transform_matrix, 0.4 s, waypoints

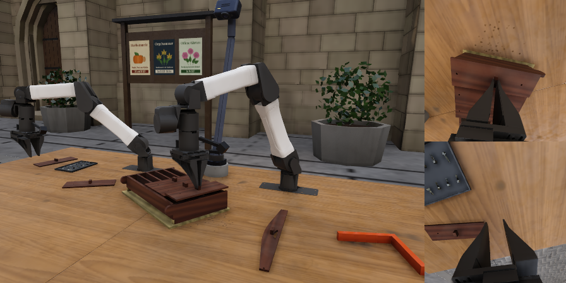R 258 -704 71, 3 -7 -100, 100 -9 4, 31. L 383 95 91, 1 1 -100, 86 -51 0, 6. Camera 1119 433 368, -91 -37 -19, -38 93 1
right matrix: 0.094 0.995 0.029 0.258 0.993 -0.092 -0.069 -0.704 -0.066 0.035 -0.997 0.071; gripper: 0.031
left matrix: 0.506 0.863 0.008 0.383 0.863 -0.506 0.008 0.095 0.011 0.003 -1.000 0.091; gripper: 0.006

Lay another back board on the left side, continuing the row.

right matrix: 0.205 0.979 0.014 0.176 0.977 -0.204 -0.065 -0.735 -0.061 0.027 -0.998 0.062; gripper: 0.034
left matrix: 0.507 0.862 0.005 0.383 0.862 -0.507 0.009 0.095 0.010 0.000 -1.000 0.091; gripper: 0.000
